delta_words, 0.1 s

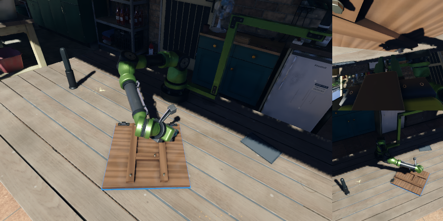R 66 533 537, 47 64 61, -79 0 61, 20. Camera 593, 5 62 78, 100 -8 0

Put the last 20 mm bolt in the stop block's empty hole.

R away 1 tipaway 1 cw 9
